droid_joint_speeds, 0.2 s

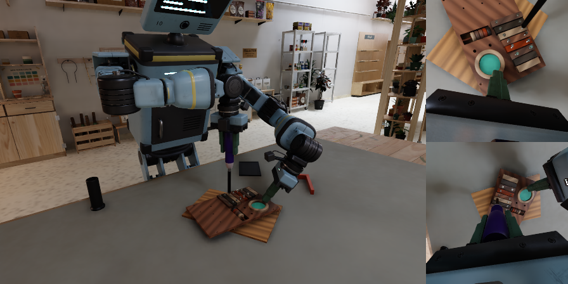R joints 105 14 -89 100 -94 89 -31, 425 3 198, -2 2 -100, 90 45 -1, 34. L joints 78 12 -63 50 86 -89 -101, 533 72 44, -34 -41 -84, -76 64 -1, 0. Torso joints 457. Base. Camera 1022 -445 472, -80 51 -31, 55 83 -3

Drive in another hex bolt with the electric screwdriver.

[0.00, 0.00, 0.00, 0.00, 0.00, 0.00, 0.00, 0.82, 0.00, 0.00, 0.00, 0.00, 0.00, 0.00, 0.00, 1.00, 0.000, 0.000, 0.000, 0.00]
